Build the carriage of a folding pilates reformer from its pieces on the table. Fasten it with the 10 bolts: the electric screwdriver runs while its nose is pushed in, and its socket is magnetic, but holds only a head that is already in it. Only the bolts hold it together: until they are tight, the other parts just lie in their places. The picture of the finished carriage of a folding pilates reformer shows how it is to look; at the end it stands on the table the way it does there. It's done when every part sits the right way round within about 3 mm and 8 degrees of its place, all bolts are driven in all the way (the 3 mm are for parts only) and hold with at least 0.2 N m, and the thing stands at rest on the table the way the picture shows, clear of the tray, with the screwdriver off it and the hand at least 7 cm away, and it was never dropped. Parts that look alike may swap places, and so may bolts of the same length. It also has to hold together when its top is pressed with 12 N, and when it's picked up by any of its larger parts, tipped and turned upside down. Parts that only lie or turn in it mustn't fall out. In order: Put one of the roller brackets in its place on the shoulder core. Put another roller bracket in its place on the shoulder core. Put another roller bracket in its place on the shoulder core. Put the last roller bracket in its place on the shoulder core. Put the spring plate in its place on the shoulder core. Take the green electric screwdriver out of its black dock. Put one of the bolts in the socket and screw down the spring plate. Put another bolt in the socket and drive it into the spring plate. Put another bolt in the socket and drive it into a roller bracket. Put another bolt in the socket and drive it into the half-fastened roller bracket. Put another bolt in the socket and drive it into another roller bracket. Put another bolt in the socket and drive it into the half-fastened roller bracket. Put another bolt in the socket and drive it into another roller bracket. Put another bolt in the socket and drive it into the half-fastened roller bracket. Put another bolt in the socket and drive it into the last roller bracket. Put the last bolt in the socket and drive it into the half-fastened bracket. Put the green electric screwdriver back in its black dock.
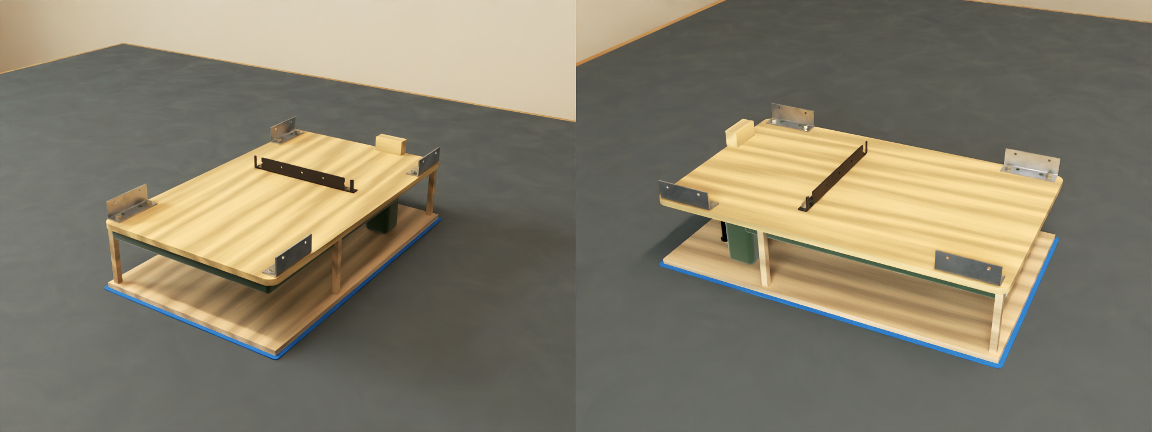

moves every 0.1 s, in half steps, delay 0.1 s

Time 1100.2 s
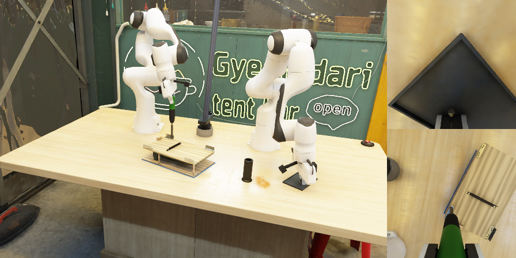C520 R479615655524597496488499401030e437524764 L629681574510599501497499600002e612534627

R500502494
R499502492
R499502492 L500498500
R499500498 L500496500
R501500504 L500490500
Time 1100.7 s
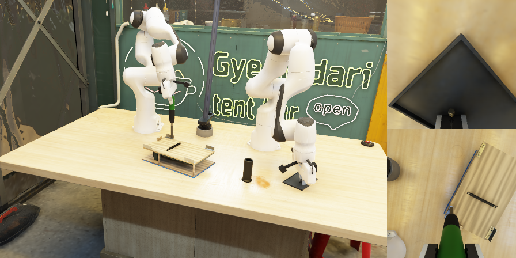C520 R479615654524597498488501401030e437523762 L629681574510599501498499600002e612534627

R503502508 L495482498
R502502506 L487474492501500502500
R500502500 L474466486
R499504496 L461458480501502502500
R498504494 L446454473499502504500
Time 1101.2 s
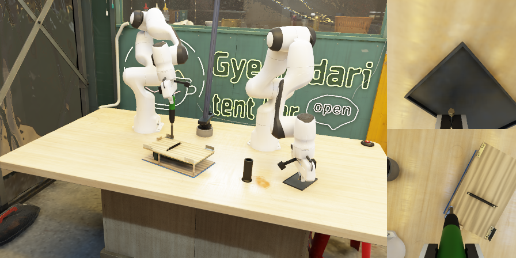C520 R479615655524597496488499401030e437524764 L626675572510600501497499600002e612531631

L435452468500502506500
R500502500 L425452463501502508500
R501502504 L416454460501502508500
L410456458501502508500
R502504499 L410460458502502510500
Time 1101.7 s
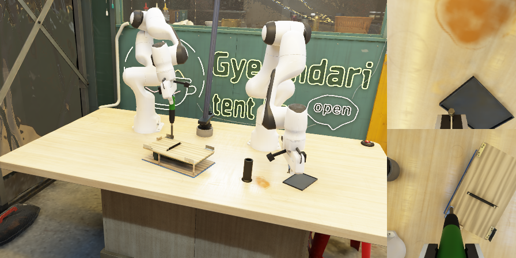C520 R479616654524597497488500401030e437523763 L608663563504600501499499600002e608526639

R499506498 L412462457500502513500
R499506498 L412466457500504513500
R500506500 L411468464500504513500
R500506500 L410472473501504515500
R500508500 L410476486501504515500
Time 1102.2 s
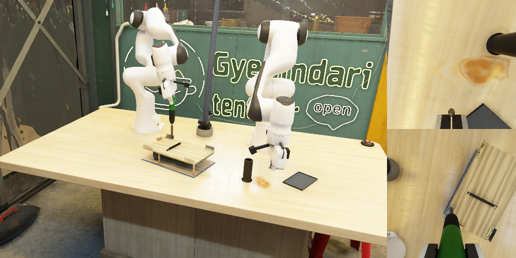C520 R479616654524597497488500401030e437523762 L587654553496600502501498600002e603526638

R500510500 L408480497502504516500
L405482509500504517500
L404484516500504519500
L401488521500504519500
L399494526501504521500
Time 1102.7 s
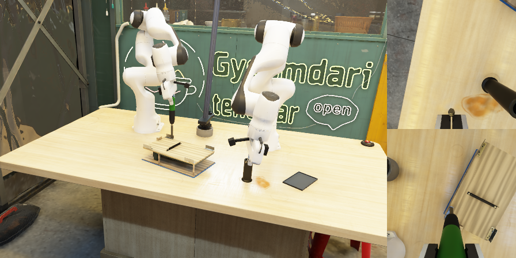C520 R479617654524597497488500401030e437523762 L559648552480598503506498600002e599527638

R500508500 L398500528502506523500
L399504526502506523500
L402508523502506523500
L408510523501504521500
L421512518500504517500
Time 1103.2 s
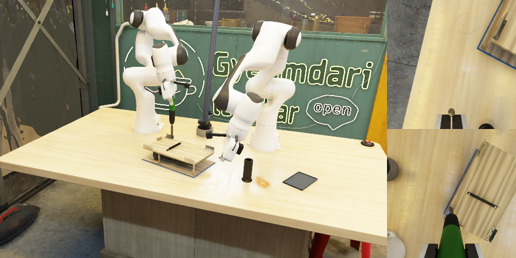C520 R479617654524597497488500401030e437523762 L533648558462592506511498599002e596529635

L435514513500502513500
R500508500 L450516509501502508500e484516480
L465516508500502506500
L480512503
L490508502
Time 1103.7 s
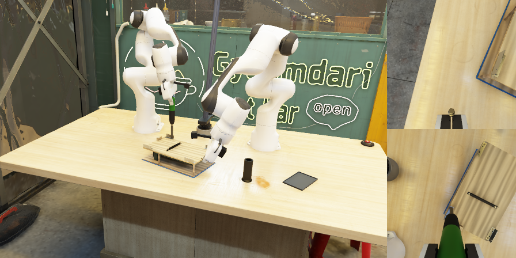C520 R479617654524597497488500401030e437523762 L517651562453588507513499599002e592533630

L496504499
R500508500
hold
hold
hold
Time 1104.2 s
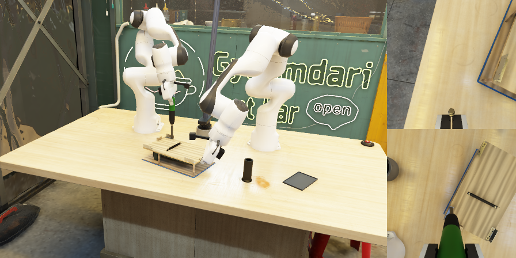C520 R479617654524597497488500401030e437523762 L515653562452588507513499599002e592534629

hold
R500508500
hold
hold
hold
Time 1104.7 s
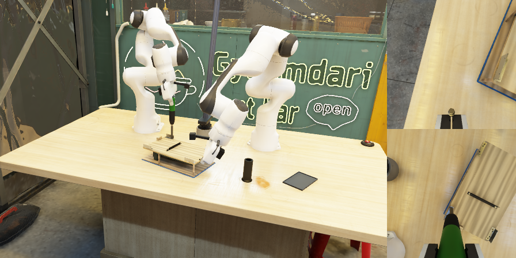C520 R479617654524597497488500401030e437523761 L515653562452588507513499599002e592534629

hold
R500508500
hold
hold
hold
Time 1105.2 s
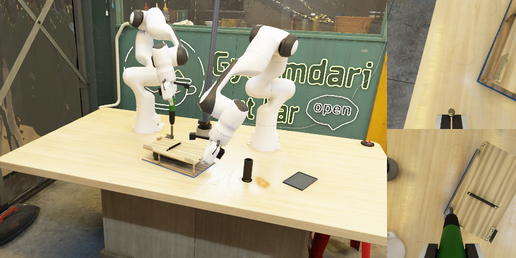C520 R479617654524597497488500401030e437523761 L515653562452588507513499599002e592534629

hold
hold
hold
hold
hold
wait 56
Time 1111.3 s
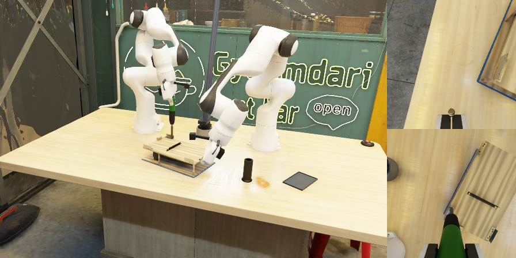C520 R479617654524597497488500401030e437523761 L515653562452588507513499599002e592534629

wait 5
R500504500
R500500500
R498494501
R497486499
R498478494
